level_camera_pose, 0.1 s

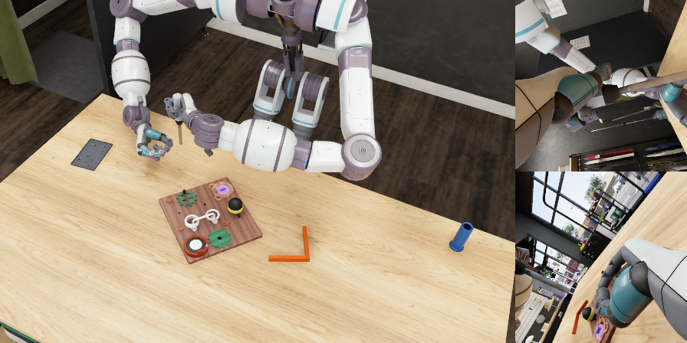R -242 1266 1291, 90 -2 -43, -43 5 -90, 0, tips 24 50 133, 28 66 136, 9 55 84. L -263 1076 1285, -93 29 24, -20 16 -97, 0, tips 82 -119 97, 31 -41 81, 7 -45 72. Base. Camera 2149, 4 72 69, 100 -5 0
R439816573590498457457505410000t500500500i500500500m500500500 L434769571407529524480516403000t500500500i500500500m500500500 B500500500

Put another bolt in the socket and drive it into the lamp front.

R433816575593509465465500406000t501502499i500497498m500499501 Lt502501501i500497497m500496496
